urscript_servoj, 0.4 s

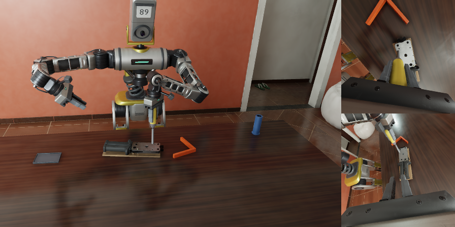R joints 86 71 -78 83 136 -93 -65, 424 -303 273, -12 74 -66, 97 -4 -23, 16. L joints 66 13 -60 99 69 -115 124, 408 21 177, -1 -1 -100, 76 -65 0, 31. Torso joints 385. Base. Camera 1651 -191 823, -87 21 -44, 21 98 5
servoj([1.4941, 1.2346, -1.3607, 1.4491, 2.3757, -1.6218, -1.1327]) # right
rq_move(219) # right
servoj([1.1532, 0.2210, -1.0533, 1.7225, 1.1970, -2.0097, 2.1683]) # left
rq_move(184) # left
set_torso([0.385])
set_base([0.000, 0.000, 0.0000])

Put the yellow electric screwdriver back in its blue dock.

servoj([1.4931, 1.2351, -1.3611, 1.4505, 2.3751, -1.6201, -1.1335]) # right
servoj([1.3410, 0.2640, -1.1331, 1.6628, 1.3811, -1.9496, 2.1402]) # left
rq_move(206) # left
set_base([0.000, 0.000, 0.0001])
